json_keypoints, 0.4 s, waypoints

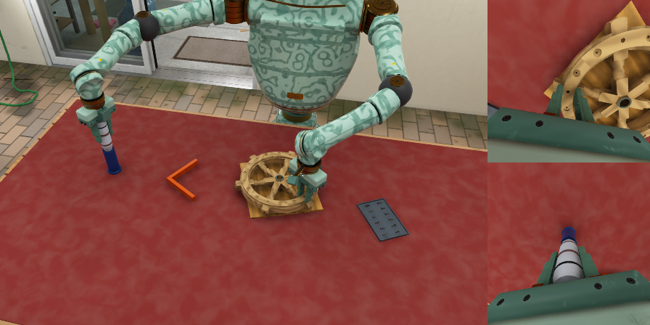R 528 -570 156, 0 0 -100, -94 34 0, 37. L 550 91 51, 0 0 -100, -62 -79 0, 22. Base. Camera 1426 114 985, -71 -17 -68, -23 97 -1
{"right": {"points": [527.5, -569.9, 275.9, 554.6, -580.0, 156.0, 501.0, -560.7, 155.8]}, "left": {"points": [549.8, 91.8, 170.6, 536.5, 75.0, 50.7, 562.5, 107.8, 50.5]}, "base": [0.0, 0.0, 0.000]}

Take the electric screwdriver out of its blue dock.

{"right": {"points": [527.2, -569.5, 303.1, 549.8, -578.4, 183.3, 505.6, -562.5, 183.0]}, "left": {"points": [548.9, 93.4, 170.0, 531.2, 69.8, 50.2, 566.4, 114.4, 49.7]}}
